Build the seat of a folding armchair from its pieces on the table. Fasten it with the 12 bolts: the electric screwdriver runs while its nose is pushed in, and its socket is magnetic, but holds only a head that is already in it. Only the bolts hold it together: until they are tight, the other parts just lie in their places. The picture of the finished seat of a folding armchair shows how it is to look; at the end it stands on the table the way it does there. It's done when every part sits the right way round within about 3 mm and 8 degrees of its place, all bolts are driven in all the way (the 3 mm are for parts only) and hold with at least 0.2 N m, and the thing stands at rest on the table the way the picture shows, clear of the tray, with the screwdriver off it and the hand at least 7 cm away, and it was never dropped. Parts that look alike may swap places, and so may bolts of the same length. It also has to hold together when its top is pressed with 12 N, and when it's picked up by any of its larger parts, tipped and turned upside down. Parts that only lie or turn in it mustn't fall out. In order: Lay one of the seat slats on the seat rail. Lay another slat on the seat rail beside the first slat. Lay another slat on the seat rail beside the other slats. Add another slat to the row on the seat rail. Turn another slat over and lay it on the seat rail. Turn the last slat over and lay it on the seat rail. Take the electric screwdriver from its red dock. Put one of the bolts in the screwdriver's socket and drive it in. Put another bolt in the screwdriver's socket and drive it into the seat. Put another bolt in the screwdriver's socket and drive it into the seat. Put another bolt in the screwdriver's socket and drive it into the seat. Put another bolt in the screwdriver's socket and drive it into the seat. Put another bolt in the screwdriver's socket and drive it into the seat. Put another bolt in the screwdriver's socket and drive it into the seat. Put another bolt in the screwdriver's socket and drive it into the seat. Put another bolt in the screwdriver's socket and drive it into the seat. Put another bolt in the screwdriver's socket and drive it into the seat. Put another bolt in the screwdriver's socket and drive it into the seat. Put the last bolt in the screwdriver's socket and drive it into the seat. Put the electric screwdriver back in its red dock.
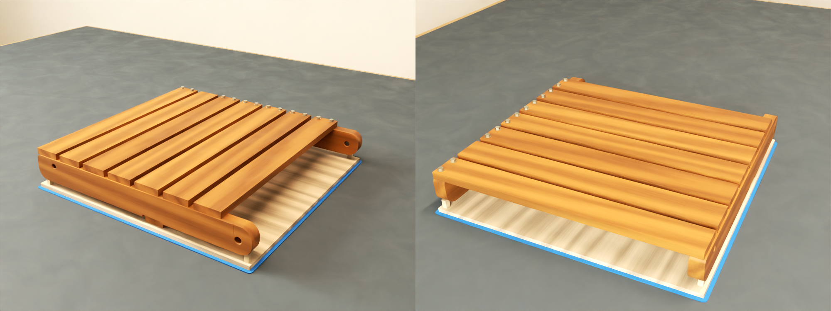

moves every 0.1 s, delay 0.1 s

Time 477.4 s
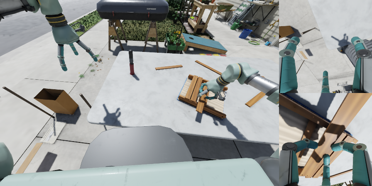C551 R608628351481598511418478553036t500470633i519515631m481515631e636563275 L422563358500600499600500506142t500582647i571459647m429459647e391514295 E497551

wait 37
R501499502500500501500
R502499507500500502500
R507500515500499504500
R512501522500498506500
R517503527500498507500
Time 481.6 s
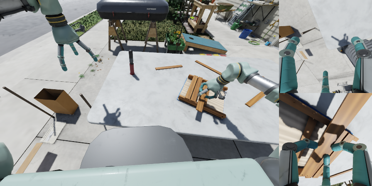C551 R609628353479597511418477553036t500470633i519515631m481515631e635564277 L422563358500600499600500506142t500582647i571459647m429459647e391514295 E497551

R519503529501498508500
R519504528501498508500
R518503525501498507500
R514504519500499506500
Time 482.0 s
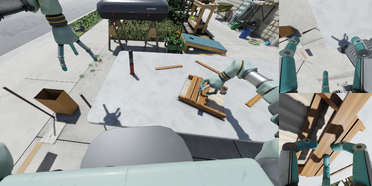C551 R616630365468594510420467550036t500470633i519515631m481515631e628567288 L422563358500600499600500506142t500582647i571459647m429459647e391514295 E497551

R508505511
R502506503
R499504499
Rm501495498
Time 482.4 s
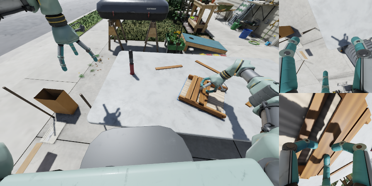C551 R620633370462592510422462549035t500470633i519514631m482515631e621568297 L422563358500600499600500506142t500582647i571459647m429459647e391514295 E497551

R499499498
hold
Rm501494498
hold
hold
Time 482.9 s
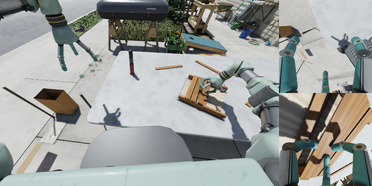C551 R620633370463592510422463549035t500470633i519514631m482515631e621568297 L422563358500600499600500506142t500582647i571459647m429459647e391514295 E497551

hold
hold
hold
hold
hold
hold
hold
hold
Ri498495498
Rm500494499
hold
hold
hold
hold
hold
hold
hold
Ri498496497
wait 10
Ri498495498
Rm500493499
hold
hold
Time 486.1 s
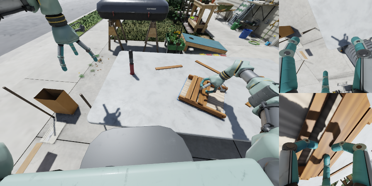C551 R620633370463592510421463549035t500470633i519515631m482515631e621568297 L422563358500600499600500506142t500582647i571459647m429459647e391514295 E497551

hold
R499498498500500499500
R499499499498501495500
R498499500495503490500m502495498
